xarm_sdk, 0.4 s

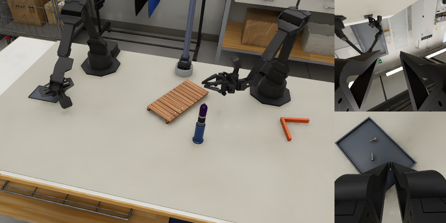R 368 -575 20, -39 -46 -80, -77 64 1, 6. L 333 134 196, 34 -94 1, 91 33 26, 36. Camera 1261 138 887, -72 -12 -69, -21 98 4
right.set_servo_cartesian([368.3, -575.4, 19.9, 179.6, -37.3, -129.8])
right.set_gripper_position(78)
left.set_servo_cartesian([333.2, 133.7, 195.7, 88.8, 75.1, 18.8])
left.set_gripper_position(458)

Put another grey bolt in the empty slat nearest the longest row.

right.set_servo_cartesian([367.4, -550.7, 50.2, 179.4, -34.1, -128.6])
right.set_gripper_position(20)
left.set_servo_cartesian([333.1, 133.6, 195.8, 88.6, 75.0, 18.4])
